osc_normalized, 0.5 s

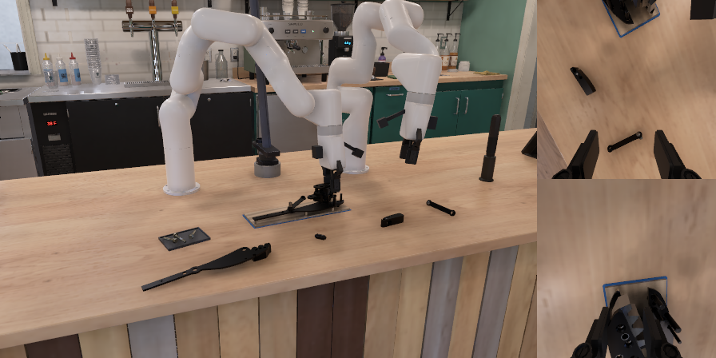R 342 98 829, 13 2 -99, 99 -1 13, 37. L 450 289 928, 3 -14 -99, -92 38 -8, 61. Camera 1464 -474 1268, -90 29 -32, 31 95 -1

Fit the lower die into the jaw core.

[0.001, -0.004, 0.024, 0.006, 0.000, -0.004, -0.18, 0.000, 0.000, 0.000, 0.000, 0.000, 0.000, -0.38]
